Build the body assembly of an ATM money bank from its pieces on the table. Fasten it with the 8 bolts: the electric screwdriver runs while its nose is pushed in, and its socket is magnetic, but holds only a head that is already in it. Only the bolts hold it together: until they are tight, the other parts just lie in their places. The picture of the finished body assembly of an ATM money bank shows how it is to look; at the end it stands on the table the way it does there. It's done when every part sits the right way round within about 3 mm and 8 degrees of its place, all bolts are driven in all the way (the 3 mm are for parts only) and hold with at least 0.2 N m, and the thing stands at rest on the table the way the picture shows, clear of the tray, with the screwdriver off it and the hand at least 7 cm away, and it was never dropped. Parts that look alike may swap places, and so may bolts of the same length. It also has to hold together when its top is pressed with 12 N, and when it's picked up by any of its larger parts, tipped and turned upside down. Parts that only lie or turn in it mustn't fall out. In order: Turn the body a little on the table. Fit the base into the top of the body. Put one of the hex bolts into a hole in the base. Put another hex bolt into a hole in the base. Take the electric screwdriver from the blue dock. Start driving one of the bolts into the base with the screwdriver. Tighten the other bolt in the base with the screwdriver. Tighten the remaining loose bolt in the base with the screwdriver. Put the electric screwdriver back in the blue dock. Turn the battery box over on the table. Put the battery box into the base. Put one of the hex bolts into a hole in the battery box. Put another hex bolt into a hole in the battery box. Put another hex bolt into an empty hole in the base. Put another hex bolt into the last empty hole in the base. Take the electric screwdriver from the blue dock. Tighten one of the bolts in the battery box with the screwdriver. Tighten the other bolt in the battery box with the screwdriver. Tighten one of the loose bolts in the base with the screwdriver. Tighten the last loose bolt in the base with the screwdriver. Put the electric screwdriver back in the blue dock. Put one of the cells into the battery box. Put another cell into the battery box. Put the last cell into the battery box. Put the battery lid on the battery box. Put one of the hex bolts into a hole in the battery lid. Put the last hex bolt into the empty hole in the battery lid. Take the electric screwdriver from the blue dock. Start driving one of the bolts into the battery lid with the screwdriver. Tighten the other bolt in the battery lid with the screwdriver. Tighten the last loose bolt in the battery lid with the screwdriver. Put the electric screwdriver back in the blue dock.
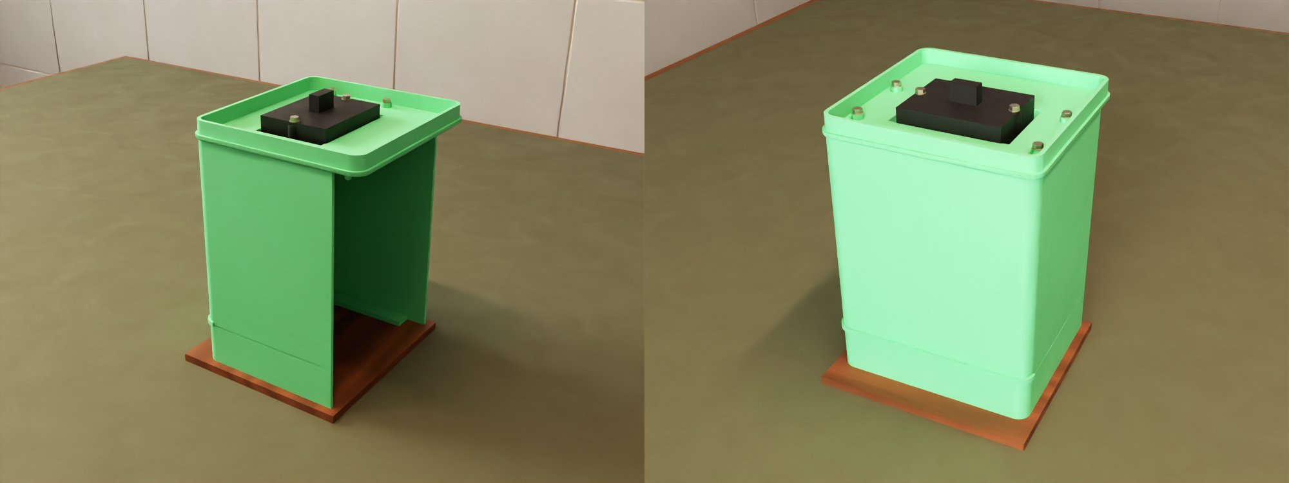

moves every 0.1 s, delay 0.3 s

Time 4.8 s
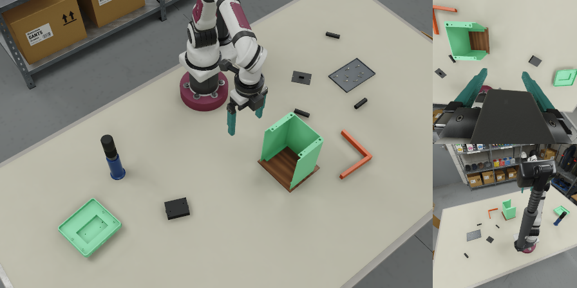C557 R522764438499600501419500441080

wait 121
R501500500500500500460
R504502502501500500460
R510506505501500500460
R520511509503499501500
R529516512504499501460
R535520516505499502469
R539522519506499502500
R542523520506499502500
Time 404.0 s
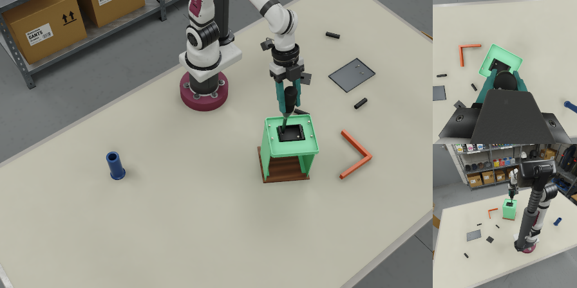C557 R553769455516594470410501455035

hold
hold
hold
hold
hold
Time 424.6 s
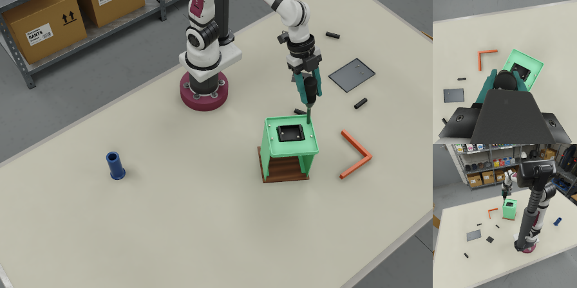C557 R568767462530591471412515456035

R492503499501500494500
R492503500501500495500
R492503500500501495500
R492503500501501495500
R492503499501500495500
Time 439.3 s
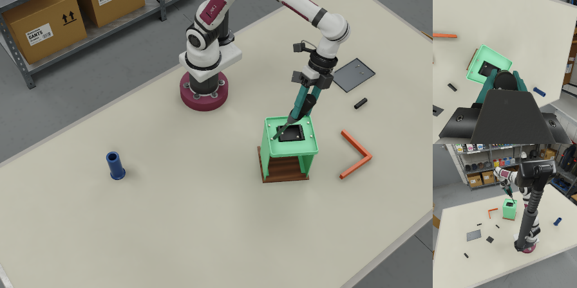C557 R560768449477591467418463456035

R445488499500515497500
R443490499501515497500
R444493498500515497500
R445495498500515498500
R445498498500516498500
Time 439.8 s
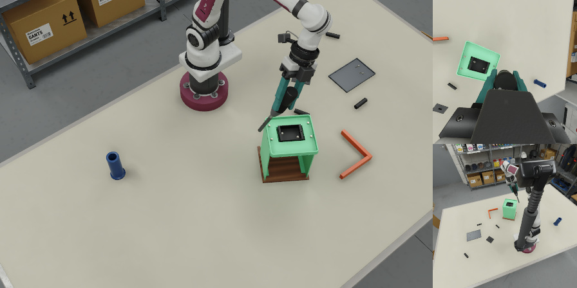C557 R541760448476593471409468473035

R445501498499516497500
R445503499499516497500
R444505499499516498500
R444508499499515498500
R444511499498515497500
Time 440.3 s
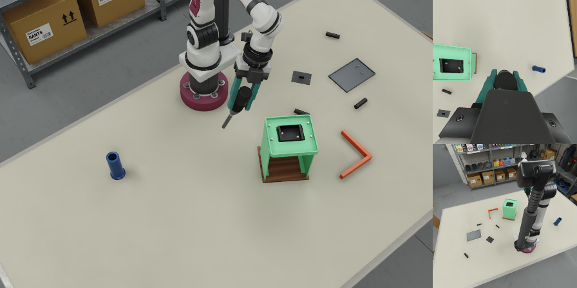C557 R512759448477595477403476498035

R444512499498516497500
R444512499497517498500
R444512499497517498500
R445512499497517498500
R446512498496517498500
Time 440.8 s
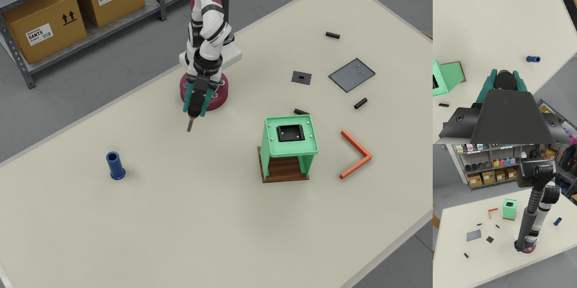C557 R483765447478596481405483526035

R446512498495517499500
R446512498495517499500
R445512498495518499500
R445512498495518499500
R446512498495518499500
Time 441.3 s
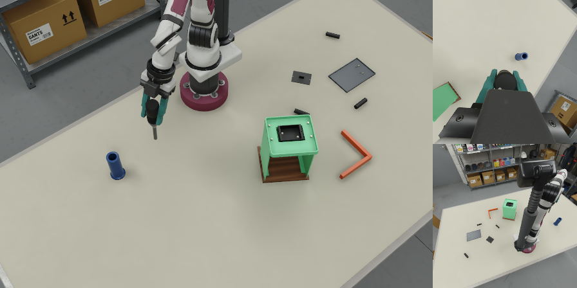C557 R457771447478596481415491552035

R452516499495517500500
R459522499496514501500
R474522499497508501500
R489518500
R498511501500501500500
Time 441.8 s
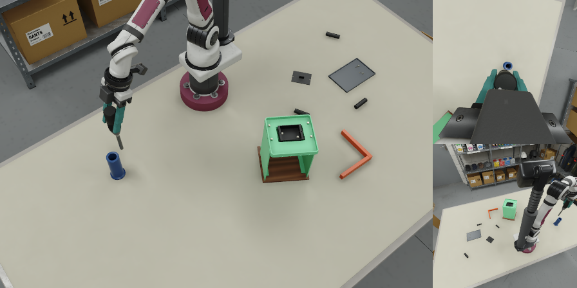C557 R428779446475595480437500577035

hold
hold
hold
hold
hold
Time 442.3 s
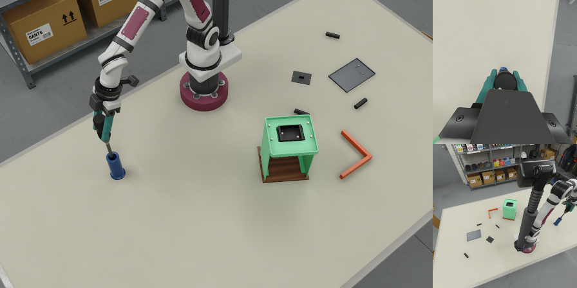C557 R423786446473594480441501580035

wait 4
R500502500
R500508501499500501500
R500517501
R500527501
R500534501
R501538502
R501536502
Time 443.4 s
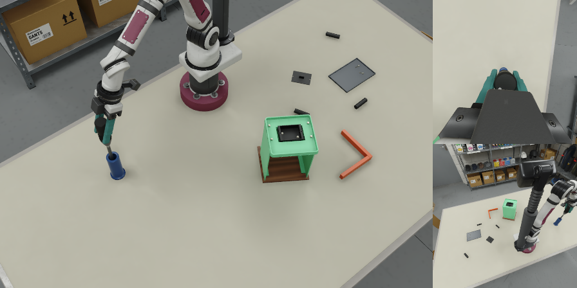C557 R423793446472594479441501580035

R501529501
R501520500
R500512500
R500506500
hold
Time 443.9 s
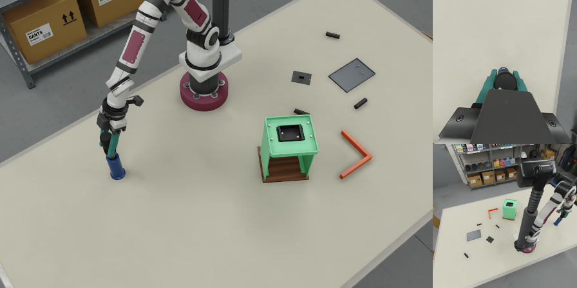C557 R423810447473594479441501581035

hold
R500499500
hold
hold
R500500500500500500521
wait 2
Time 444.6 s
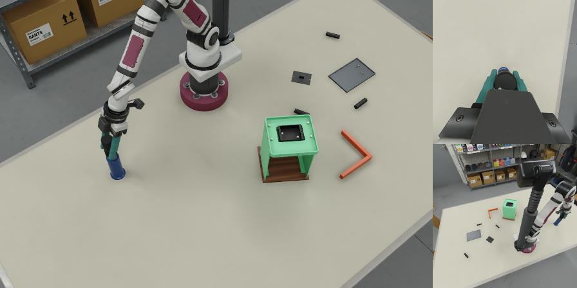C557 R423812447473594479441501580035

hold
R500499500
R501495501
R503490502
R507479505
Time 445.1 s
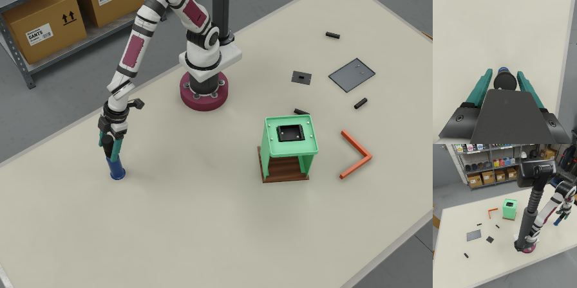C557 R423812447473594479441501580056

R510468507
R510463508
R510464508
R508473506
R505483504
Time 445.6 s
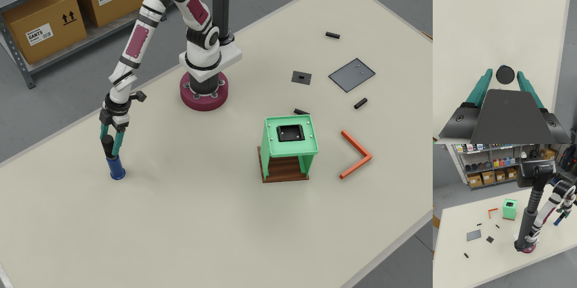C557 R426801449472594479441501580056

R502492502
hold
hold
hold
hold
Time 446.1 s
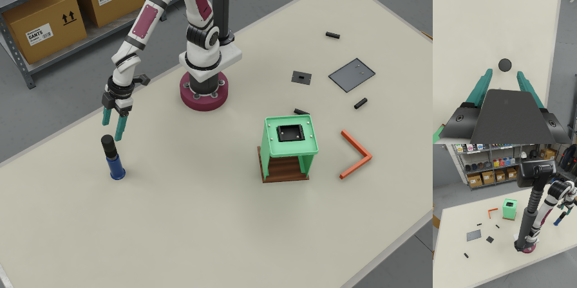C557 R429791451473594479441501580056

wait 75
R502500500500500500512
R508499502501500499500
R516497505502500498500
R529495510504499498500
R542494514506499497500
R549492517507499497500
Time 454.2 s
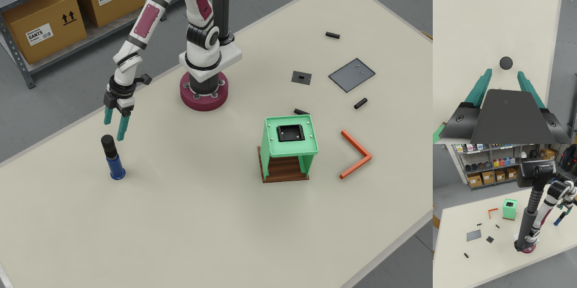C557 R433790452474594480441500580068

R552492519507500498500
R554493521507500499500
R555494521508500500500
R555495520508499500500
R554497520508499500500
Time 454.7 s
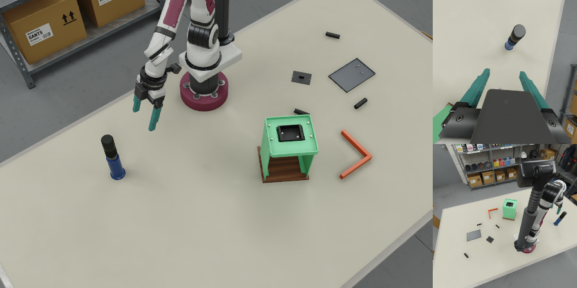C557 R458786461475596490440493580068

R554498520507499501500
R554499519507500502500
R553500519505500504500
R553501519503499507500
R553501519499499508500
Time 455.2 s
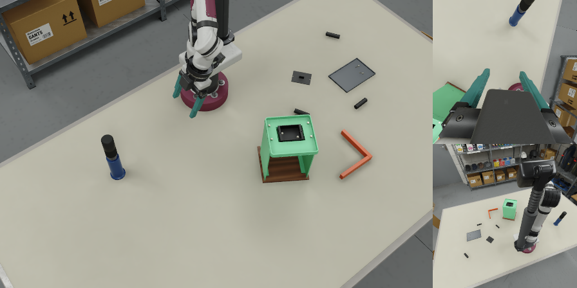C557 R486784471470596501440480577068

R553501518496499509500
R553504516493498509500
R552508515491498508500
R551515514490498507500
R550522513490498506500
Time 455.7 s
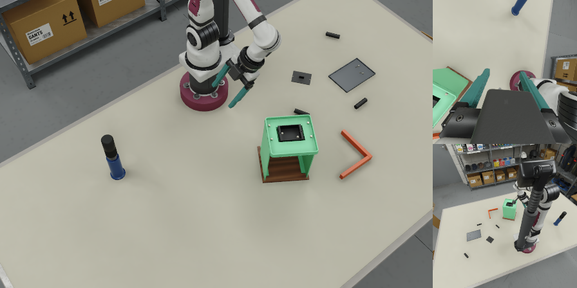C557 R511784479455589498442473577068

R546528511489498506500
R543533511489498505500
R540538510490498504500
R537542510490498502500
R534544509490497501500
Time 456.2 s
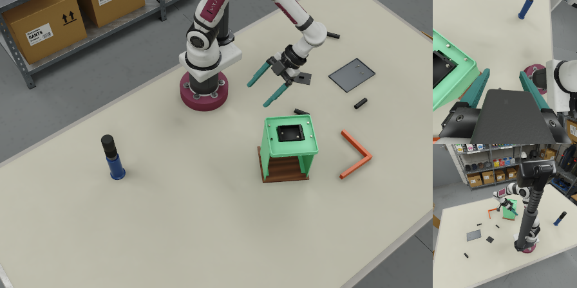C557 R539796486441578477443480580068

R532545509491496500500
R532547508491496499500
R532548508491495498500
R530547508491495498500
R527543508493495498500
